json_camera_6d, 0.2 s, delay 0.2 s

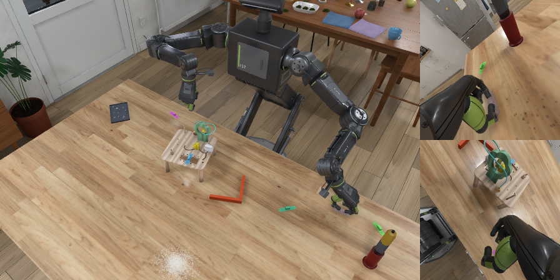R -72 -178 1558, 16 27 95, -24 94 -22, 14, tips 17 27 107, 17 68 108, 6 44 74, -10 40 66, -21 39 60. L 521 279 1292, 2 70 72, -87 -33 36, 6, tips 18 -32 106, 19 -60 108, 6 -45 63, -10 -43 56, -22 -42 51. Base. Camera 1890, -2 -70 -71
{"right": {"position": [-0.072, -0.178, 1.558], "rotation": [0.957, 0.194, -0.214, -0.241, 0.944, -0.224], "gripper": 0.014, "thumb": [0.017, 0.027, 0.107], "index": [0.017, 0.068, 0.108], "middle": [0.006, 0.044, 0.074], "ring": [-0.010, 0.040, 0.066], "little": [-0.021, 0.039, 0.060]}, "left": {"position": [0.521, 0.279, 1.292], "rotation": [-0.488, 0.635, -0.599, -0.873, -0.335, 0.355], "gripper": 0.006, "thumb": [0.018, -0.032, 0.106], "index": [0.019, -0.060, 0.108], "middle": [0.006, -0.045, 0.063], "ring": [-0.010, -0.043, 0.056], "little": [-0.022, -0.042, 0.051]}, "base": [0.000, 0.000, 0.000]}

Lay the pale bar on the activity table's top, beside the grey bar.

{"right": {"position": [-0.072, -0.178, 1.558], "rotation": [0.957, 0.194, -0.214, -0.241, 0.944, -0.224], "gripper": 0.014, "thumb": [0.017, 0.026, 0.106], "index": [0.017, 0.067, 0.108], "middle": [0.006, 0.043, 0.074], "ring": [-0.010, 0.040, 0.065], "little": [-0.021, 0.039, 0.060]}, "left": {"position": [0.510, 0.229, 1.244], "rotation": [-0.576, 0.589, -0.566, -0.814, -0.479, 0.330], "gripper": 0.000, "thumb": [0.018, -0.034, 0.105], "index": [0.019, -0.054, 0.105], "middle": [0.006, -0.044, 0.063], "ring": [-0.010, -0.043, 0.056], "little": [-0.021, -0.042, 0.051]}, "base": [0.000, 0.000, 0.000]}
